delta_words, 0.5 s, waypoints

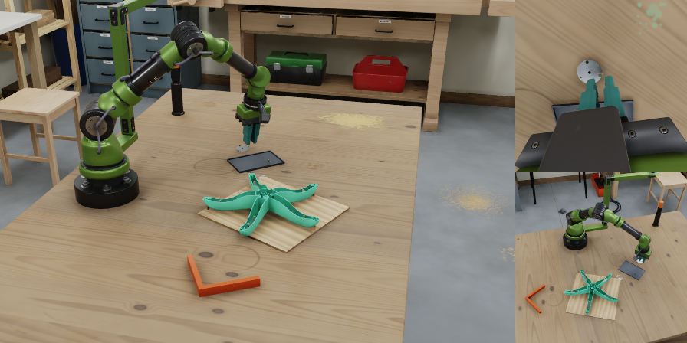R -28 769 1821, -11 97 20, 86 0 51, 13. Camera 809, 0 44 90, 100 1 0

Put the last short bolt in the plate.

R right 14 up 12 near 23 tipnear 16 ccw 2 tipright 10 open 19
